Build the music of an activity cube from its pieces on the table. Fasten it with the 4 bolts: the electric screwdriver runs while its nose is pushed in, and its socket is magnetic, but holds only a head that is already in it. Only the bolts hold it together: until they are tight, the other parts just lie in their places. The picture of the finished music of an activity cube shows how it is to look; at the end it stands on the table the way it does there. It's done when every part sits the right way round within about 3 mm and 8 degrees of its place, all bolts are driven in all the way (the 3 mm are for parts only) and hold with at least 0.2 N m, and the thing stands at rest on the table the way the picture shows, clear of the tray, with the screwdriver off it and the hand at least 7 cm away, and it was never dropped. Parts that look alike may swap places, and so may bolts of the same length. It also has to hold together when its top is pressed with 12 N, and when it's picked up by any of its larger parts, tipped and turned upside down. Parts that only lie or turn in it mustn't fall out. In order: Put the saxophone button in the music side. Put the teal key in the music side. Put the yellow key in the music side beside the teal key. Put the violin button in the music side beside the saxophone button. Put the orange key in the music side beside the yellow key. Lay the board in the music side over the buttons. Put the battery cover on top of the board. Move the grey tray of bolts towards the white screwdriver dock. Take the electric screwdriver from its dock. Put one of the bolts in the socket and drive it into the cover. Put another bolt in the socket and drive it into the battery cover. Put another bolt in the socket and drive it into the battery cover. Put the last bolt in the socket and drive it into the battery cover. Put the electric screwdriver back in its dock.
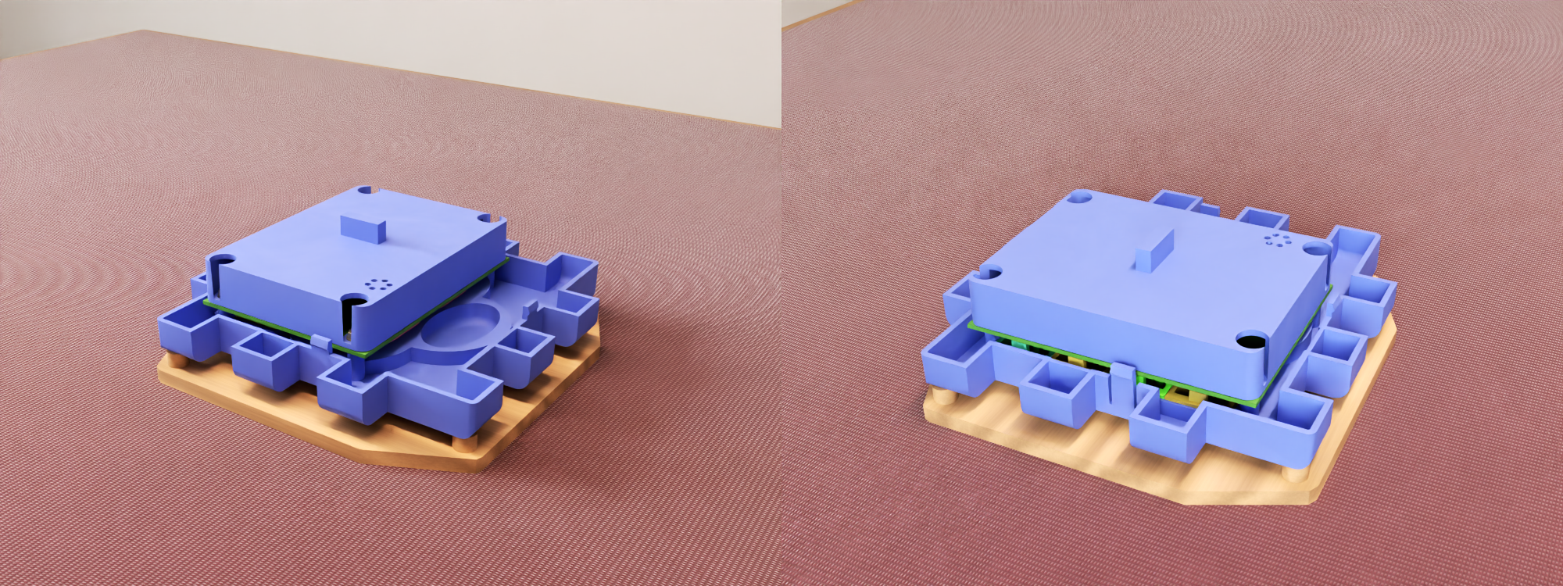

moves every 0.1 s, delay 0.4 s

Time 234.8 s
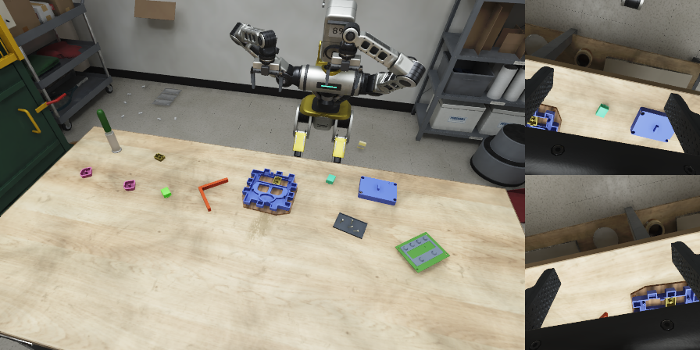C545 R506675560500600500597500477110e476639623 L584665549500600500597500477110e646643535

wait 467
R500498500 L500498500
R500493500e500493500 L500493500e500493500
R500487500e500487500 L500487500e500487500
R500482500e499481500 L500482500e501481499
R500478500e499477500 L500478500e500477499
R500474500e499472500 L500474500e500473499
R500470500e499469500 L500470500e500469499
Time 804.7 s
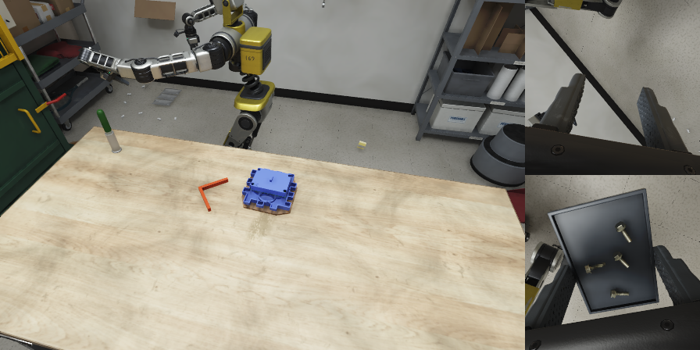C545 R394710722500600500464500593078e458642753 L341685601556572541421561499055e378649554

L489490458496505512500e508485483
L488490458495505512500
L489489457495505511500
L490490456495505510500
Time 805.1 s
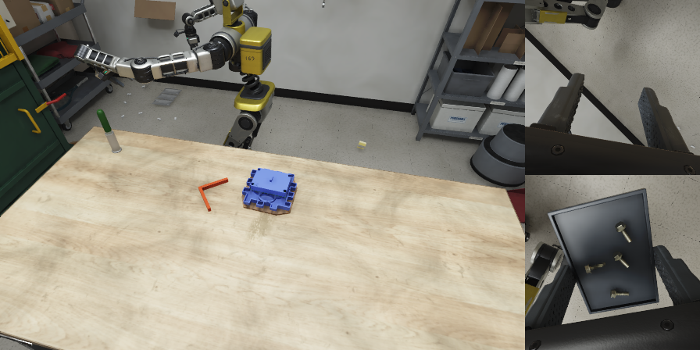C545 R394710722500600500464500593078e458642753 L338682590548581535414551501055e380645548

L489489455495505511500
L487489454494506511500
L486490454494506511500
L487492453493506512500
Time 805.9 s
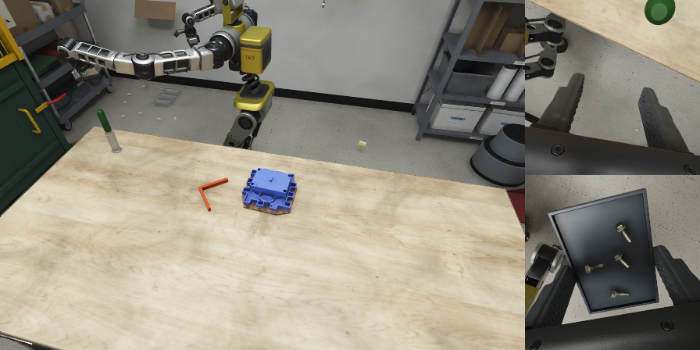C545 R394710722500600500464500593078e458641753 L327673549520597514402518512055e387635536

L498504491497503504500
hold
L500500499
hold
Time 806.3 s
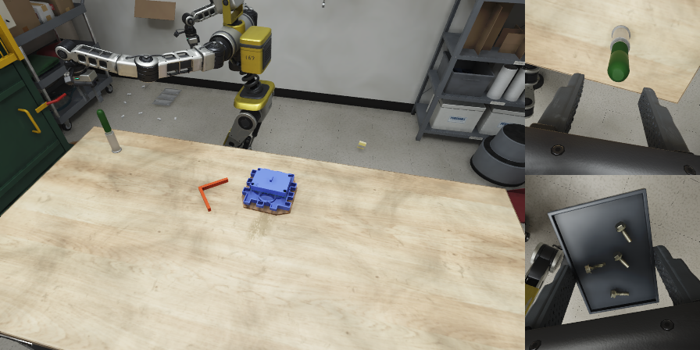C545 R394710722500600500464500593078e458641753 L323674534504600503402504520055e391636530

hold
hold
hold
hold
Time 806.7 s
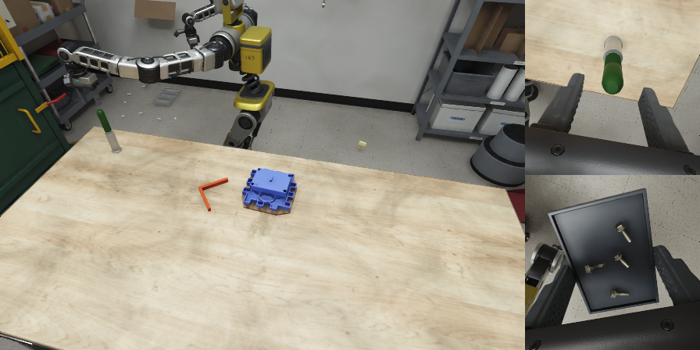C545 R394710722500600500464500593078e458641753 L322675532501600500403501523055e393636529

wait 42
L501501501
L501506507500498501500
L501513512501496501500
L502521514501496500500
L501527513501497500500
L501532507
L501534502
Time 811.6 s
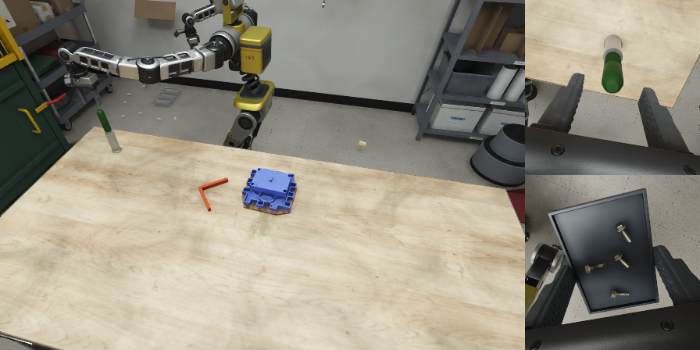C545 R394710722500600500464500593078e458641753 L323677534500600500402500521055e393637528

L501534499
L500532498
L500527498e501504499
L501521499
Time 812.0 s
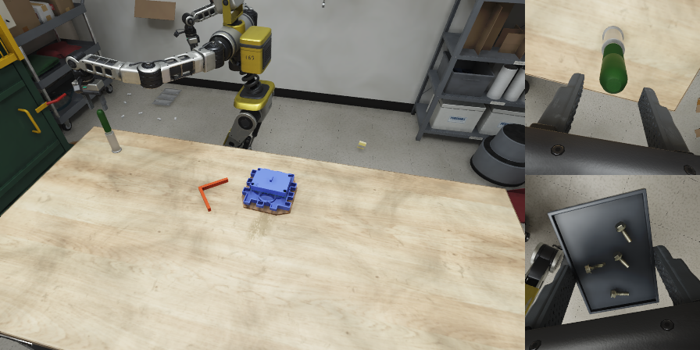C545 R394710722500600500464500593078e458641753 L323687539500600501401500517055e394641527

L500513499
L500508499
hold
hold
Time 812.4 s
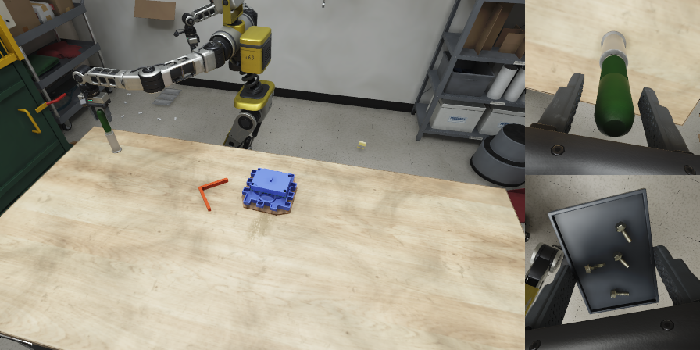C545 R394710722500600500464500593078e458641753 L323701538500600501402500517055e394645526

L500500500500500500460
L500500500500500500460
L500500500500500500460
L502500499500500500470
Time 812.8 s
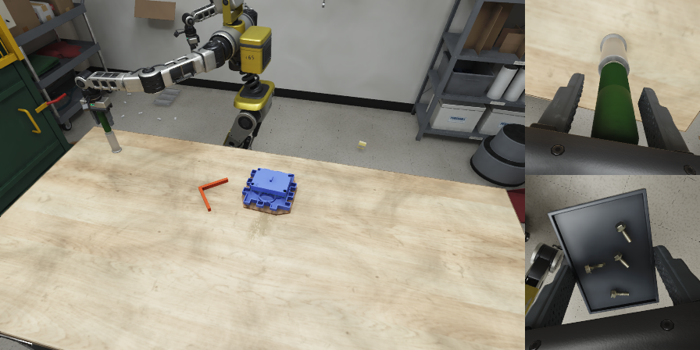C545 R394710722500600500464500593078e458641753 L323705538500600501401500517055e394646526

hold
hold
hold
hold
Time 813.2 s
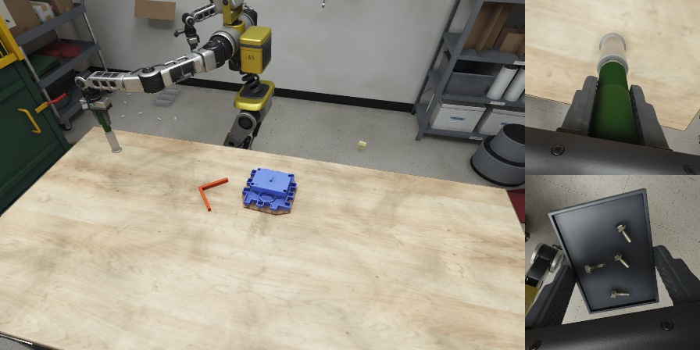C545 R394710722500600500464500593078e458641753 L323705538500600501401499517030e394646526

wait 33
L501498500
L501494500
L501485500
L500477500
L500468500
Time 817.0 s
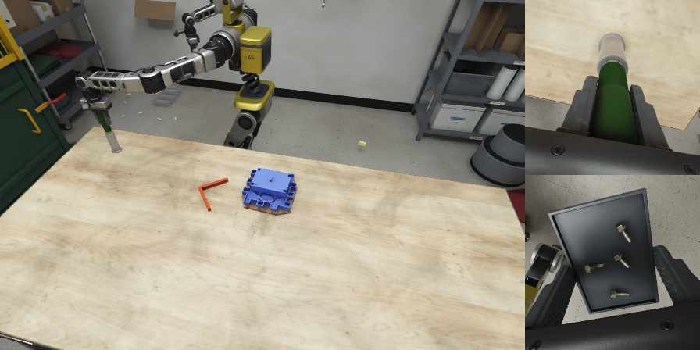C545 R394710722500600500464500593078e458641753 L323705538499600501402499517030e395646526

L500461499
L500456499
L500455500
L500457501
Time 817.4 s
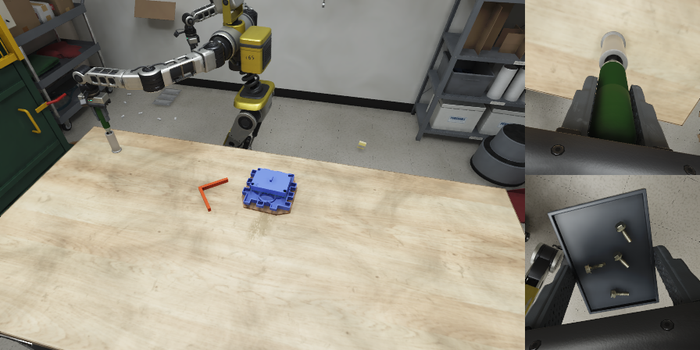C545 R394710722500600500464500593078e458641753 L323698538500600501401500517030e394644526

L501463501
L501473501
L501483501
L500492500
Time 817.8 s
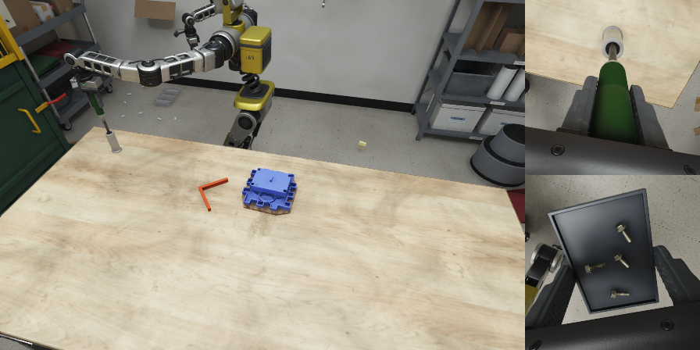C545 R394710722500600500464500593078e458641753 L323678538500600501401500517030e393637528

hold
hold
L501499500
hold
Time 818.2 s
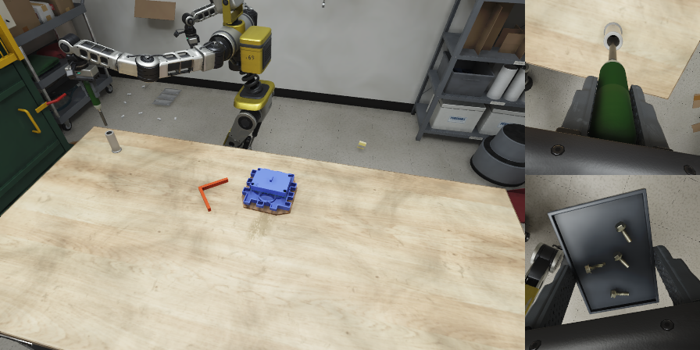C545 R394710722500600500464500593078e458641753 L323670539500600501401500517030e392634529

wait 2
R502497501 L499499502 B500500493
R507497505500502500500 L495499510500502500500 B500500479
R514497511500504500500 L490498522500504500500 B500500467
R516498513500505500500 L489498526499504500500 B500500467
R508497506500502500500 L495499512 B500500479
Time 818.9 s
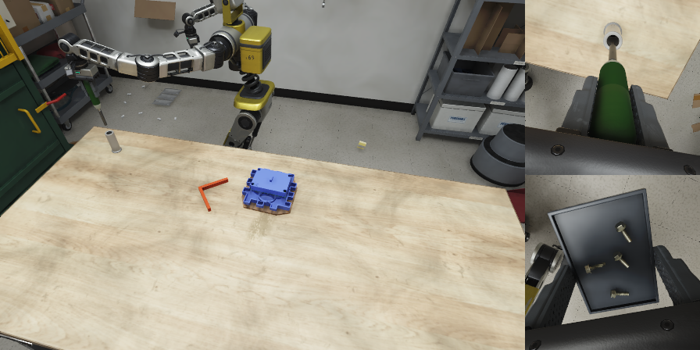C545 R395710722500600500464500593078e458641753 L323670539500600501402500517030e392634529

R494496495500498500500 L504500488500498500500 B496500493
R484496488500496500500 L509500473501496500500 B487500501
R486496488500496501500 L510498476501496501500 B474500502
R494496493 L509497487 B462500500
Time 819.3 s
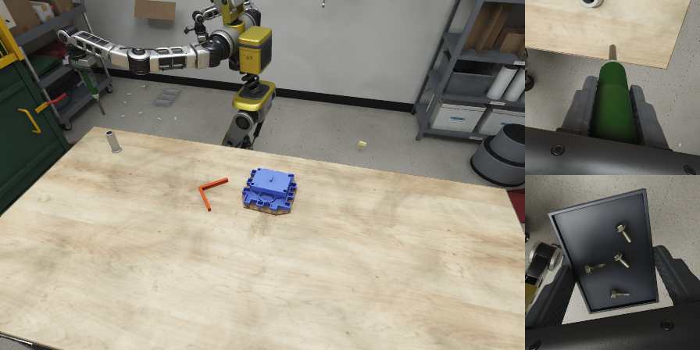C545 R409710733501600500478500597078e474641756 L312669562500600500405500531030e381633542

B452500499
R501496500500500500500 L502498499 B444500499
B439500500
B437500500
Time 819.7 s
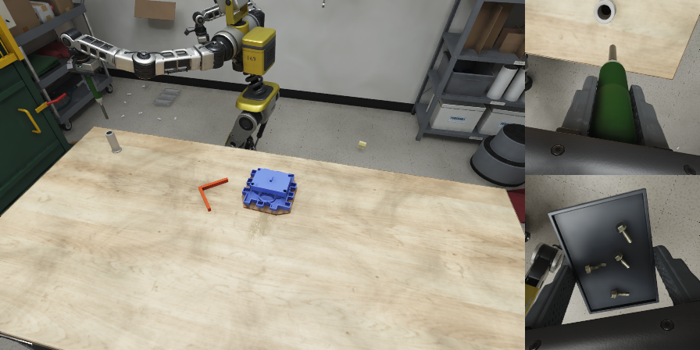C545 R413710725500600500473500596078e479641751 L324670549500600501403499526030e393634534

R500497499 L501498499 B438500500
B442500500
B448500500
R500497500 B457500500
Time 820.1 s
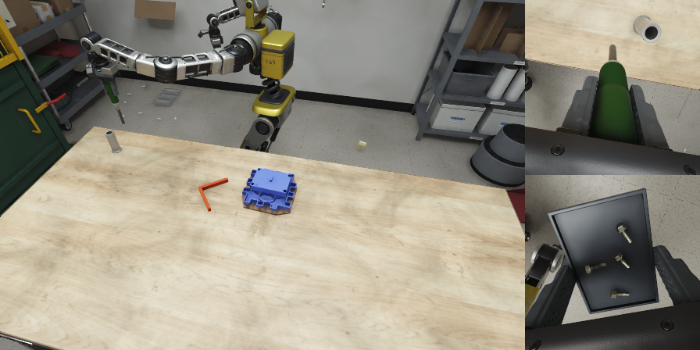C545 R437710715501600500473500596078e503641741 L348670539500600501403499526030e417634523

B468500500
B480500500
L499500500500500499500 B492500500
R498498500 L500500499 B499500503
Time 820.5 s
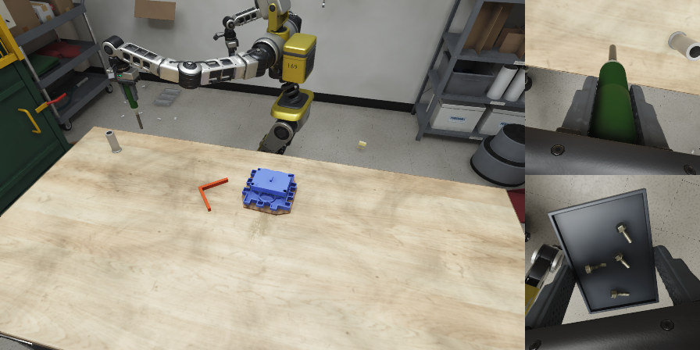C545 R456710707500600500473500596078e520641733 L368669531499600501404499526030e434634516

R496498498500499500500 L502500496500499500500 B501500510
R493497494500498500500 L506499488500498500500 B500500519
R490495490500497500500 L509499481500497500500 B500500527
R489496489501496500500 L510499480500497500500 B500500533
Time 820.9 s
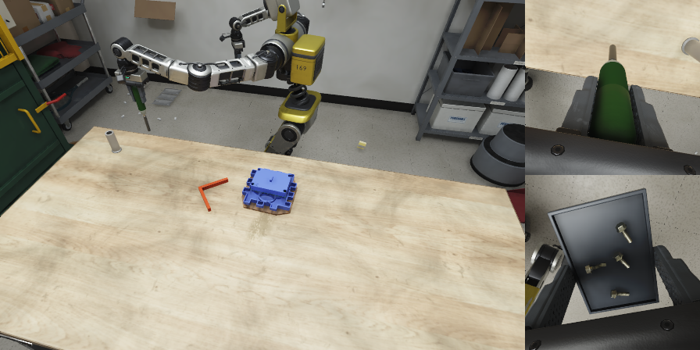C545 R463710704500600500473500596078e529641729 L375669527500600501403500526030e443634512

R489497490501496501500 L510499482500496500500 B499500540
R490497491500497501500 L511498484501497500500 B499500547
R491496490500497500500 L512498484501497500500 B500500553
R492497490500497500500 L511499485500497500500 B500500559
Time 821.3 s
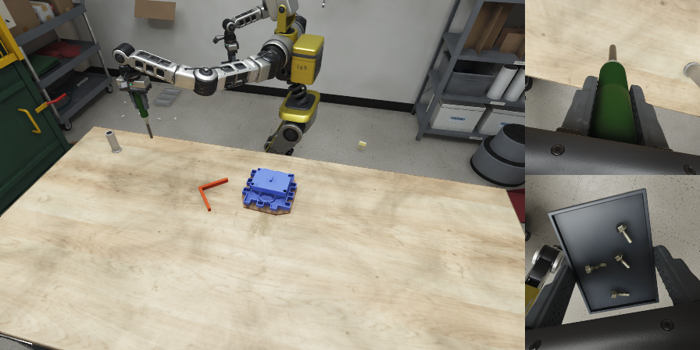C545 R453710696501600500464500593078e519641728 L383670512500600501401500517030e450635505

R493497490 L511500487500497500500 B500500564
R495496490500498501500 L512499488500497500500 B500500568
R496496491500497500500 L511498490 B500500572
R496497492500497500500 L510499492500498500500 B500500576
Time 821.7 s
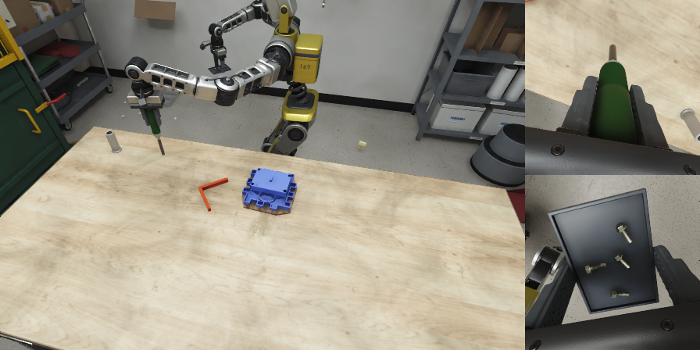C545 R434710675501600500443500582078e490641718 L406670480500600501400500494030e475636486

R497497493 L510499494 B500500579
R498496493500499501500 L509499495500499500500 B500500581
R499497495 L508499496500499500500 B500500582
R499497497499499500500 L506499498 B500500583
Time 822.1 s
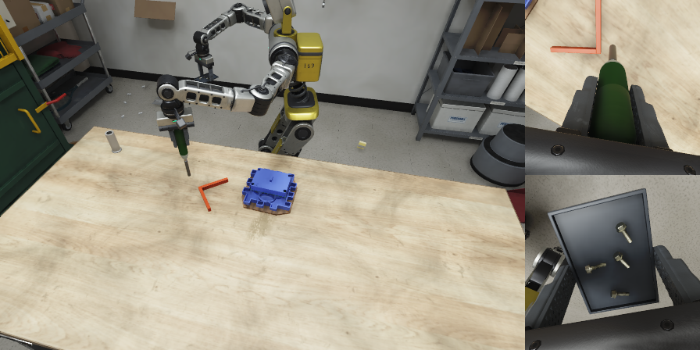C545 R419710646501600501424500565078e462642702 L441670451500600501405500469030e506637474

R500497498 L503498500500499500500 B500500583
B500500582
R501497501 L500499500 B500500580
R501497502 L498499501 B500500578
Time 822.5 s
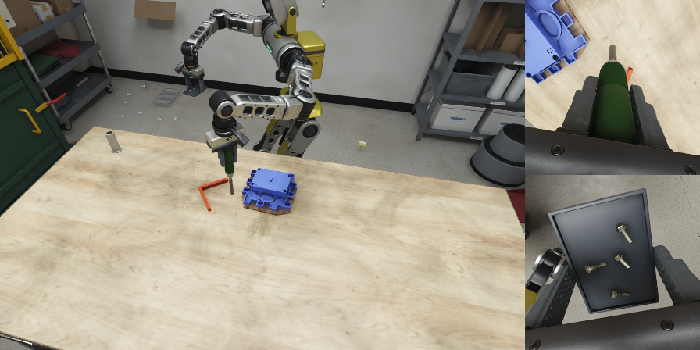C545 R411710613500600500410500543078e439642678 L485670431499600501417500445030e542637470

R500496504 L496499501500501500500 B500500576
R499496505500501500500 L494499501 B500500572
R499497506500502500500 L492499500499502500500 B500500568
R499497508500502500500 L489499500499502500500 B500500563
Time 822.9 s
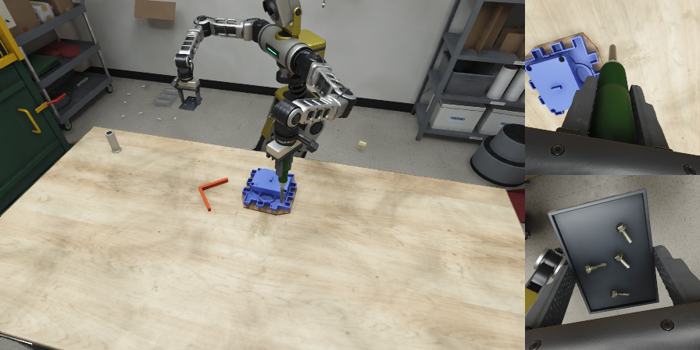C545 R412710582500600500402500520078e423642652 L528670423499600501433500426030e573637475

R498497510500502501500 L488498500500502500500 B500500557
R497497510500502501500 L486498499500502500500 B500500551
R496497510500503500500 L485499498500503500500 B500500545
R495497511500503499500e499496511 L484499497500503500500 B500500539
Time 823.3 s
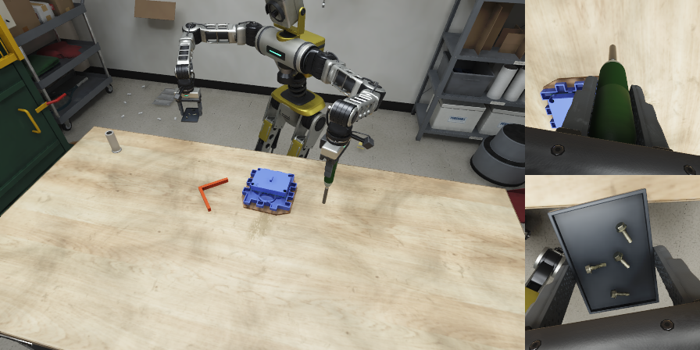C545 R417710561500600500400500503078e416642634 L558670424499600500446500416030e592637482

R495497512500503500500 L483498497500503500500 B500500532
R495497513499503500500 L482499497500503500500 B500500525
R494498514500503500500 L481500496500503500500 B500500517
R493497513500503500500 L480498495500503500500 B500500509
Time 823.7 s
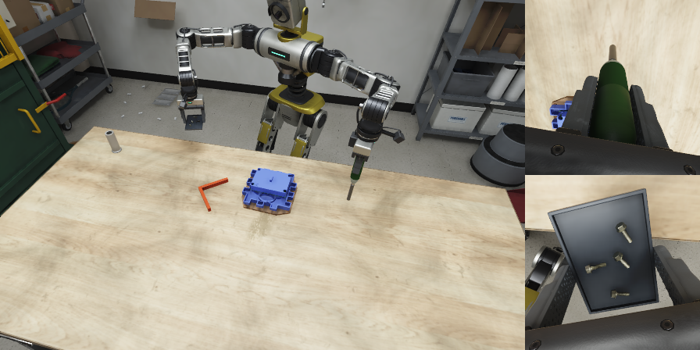C545 R423710547500600501400500491078e411641616 L580670428499600500457500410030e608636492

R493497514500503500500 L480498495500503500500
R495497513500503500500 L482498497500503500500
R497496509500502500500 L488499498499502500500
R499496504500501500500 L494499499
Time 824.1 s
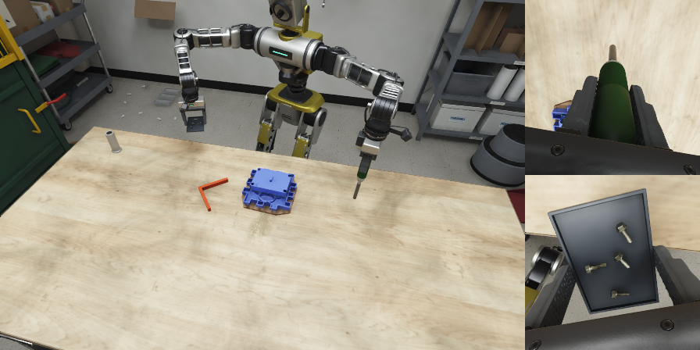C545 R423710545500600501401500489078e410641614 L582670429499600500458500409030e610635493

R500497502 L498499500500501500500
hold
hold
hold
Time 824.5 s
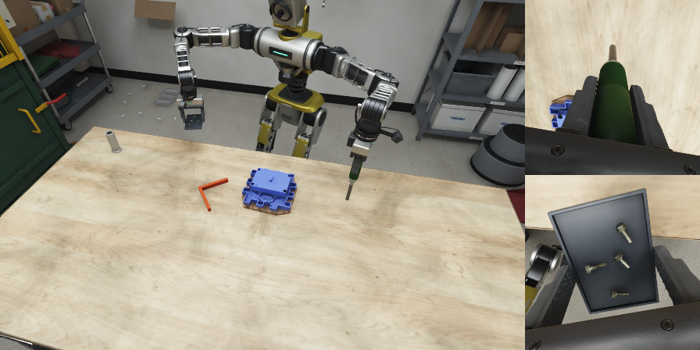C545 R421710550500600501400500493078e409641619 L576670427499600500455500411030e605634491

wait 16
R502498499500499500500
R504500496500496500500
R508504490500492500500
R511507485500489500500
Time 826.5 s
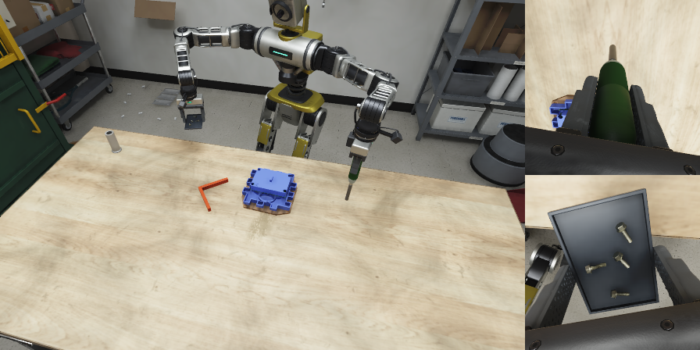C545 R421710550500600501400500493078e409641619 L575670427499600500455500411030e605634491

R514510482499487500500
R516512481499486500500
R517513480500486500500
R517514480500487500500
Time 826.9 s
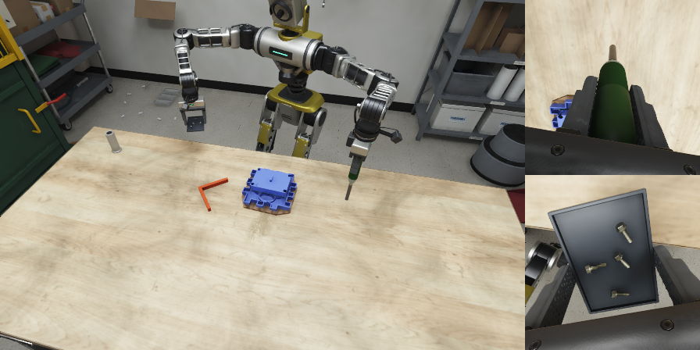C545 R424713546500600501402501482078e410642614 L575670427499600500455500411030e605634491

R517515480499487501500
R517515480499488501500
R517515481500488500500
R517517482500488500500
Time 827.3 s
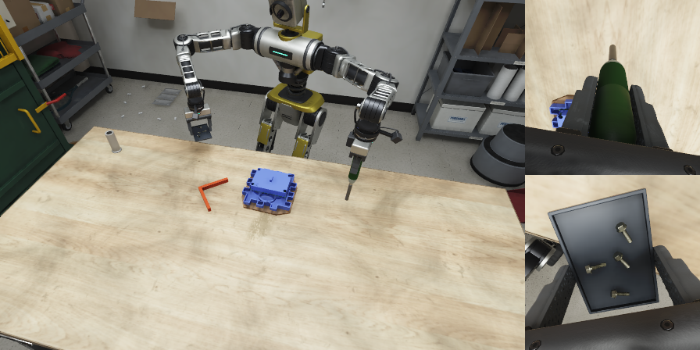C545 R431720537500600501408501462078e412646604 L575670427499600500455500411030e605634491

R516519482499487500500
R515520482499486500500
R512519485500486500500
R509518488500486500500
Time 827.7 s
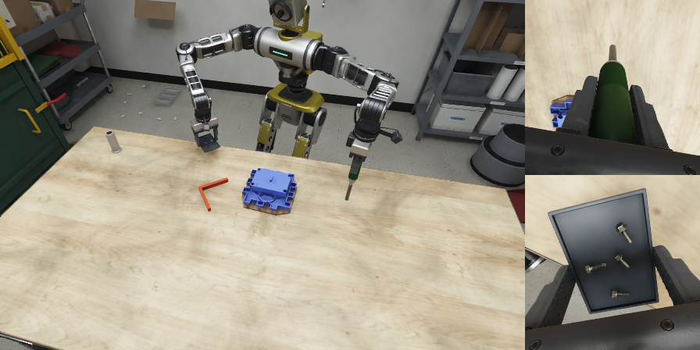C545 R438728530500600501415500447078e415649595 L575670427499600500455500411030e605634491

R505513493500490500500
R503507497500494500500
R501502499499497500500
hold
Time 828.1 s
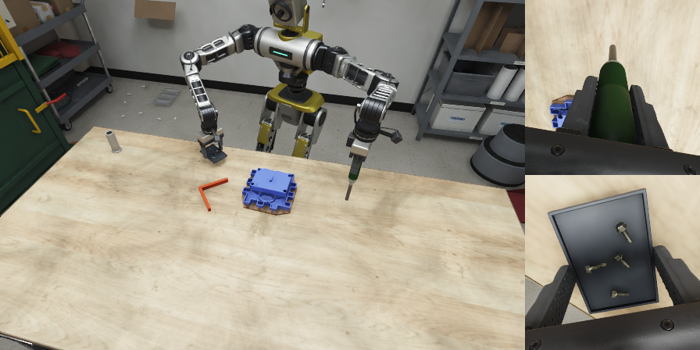C545 R444738522500600501428500430078e420655586 L575670427499600500455500411030e605634491

R500497500500500500500
hold
hold
R500497500
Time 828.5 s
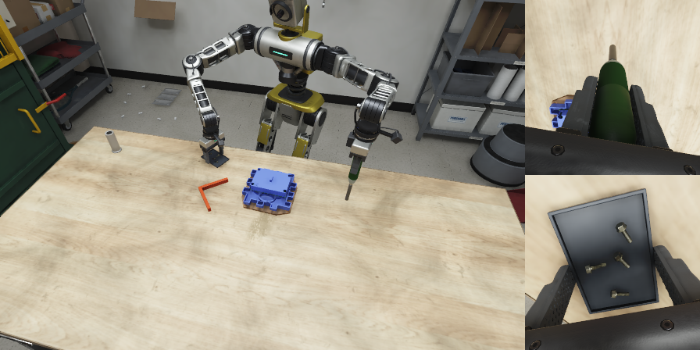C545 R445742521500600500434500424078e423658584 L575670427499600500455500411030e605634491

R500499501
R500501501
R500501501
R500500500
R500500500
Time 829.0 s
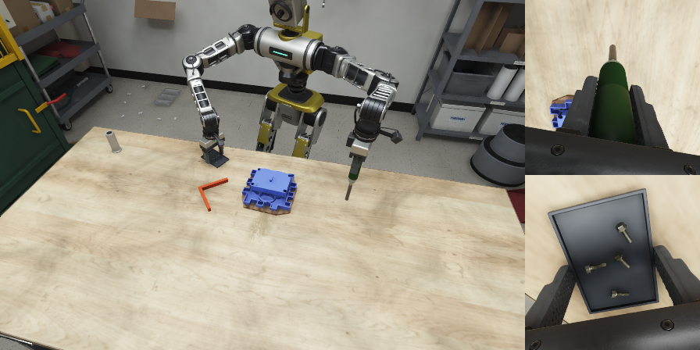C545 R445742521500600500434500425078e423658583 L575670427499600500455500411030e605634491

R500500500
hold
R500497500
hold
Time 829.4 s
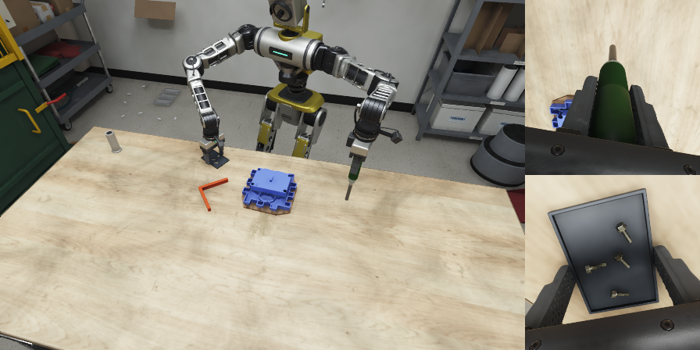C545 R444744521500600500434500425078e423659583 L575670427499600500455500411030e605634491

hold
hold
hold
hold
R501500501500500500518
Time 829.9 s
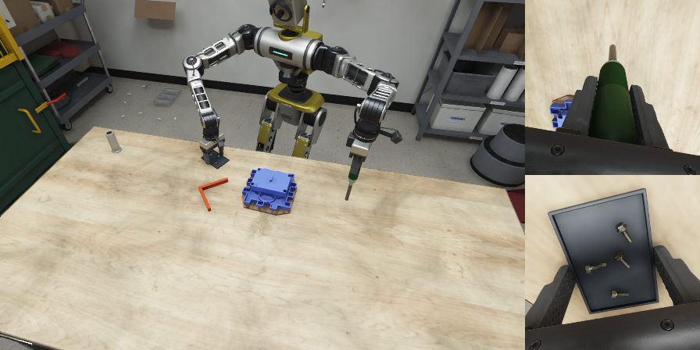C545 R444744521500600500434500425078e423659583 L575670427499600500455500411030e605634491

hold
hold
hold
hold
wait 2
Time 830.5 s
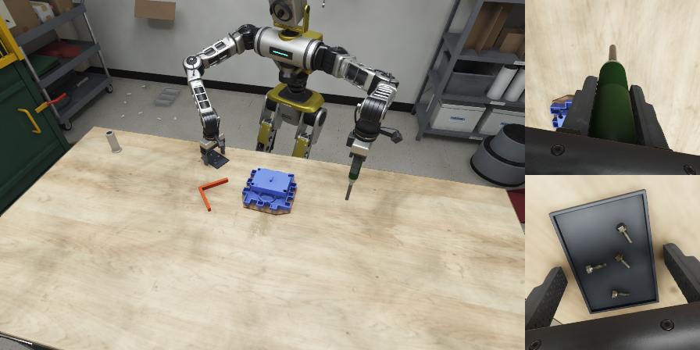C545 R445743521499600500434500425096e423659583 L575670428499600500455500411030e605634491

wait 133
R500499500
R500498500
R501495500
R501491499500499500500
R499487498500496500500
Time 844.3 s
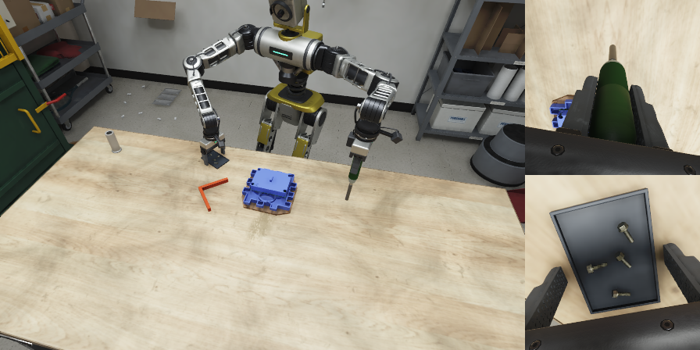C545 R445744521500600500434500425096e423659583 L575670428499600500455500411030e605634491

R497484498500492500500
R497483498500488500460
R495483497500483499460
R494486497500480499460
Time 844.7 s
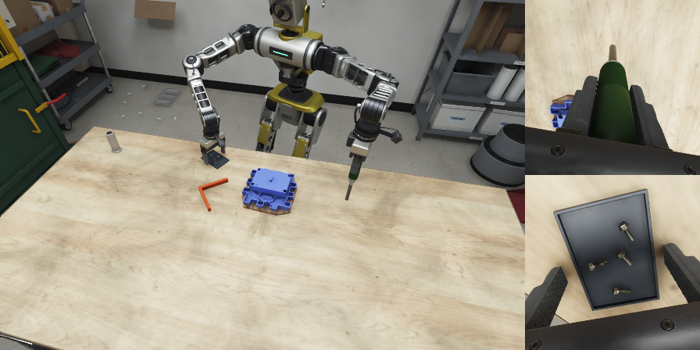C545 R445741521499600500435500424096e423657583 L575670428499600500455500411030e605634491

R495490497500480500460
R496493497500483500460
R498497499500489500486
R499500500500494500500
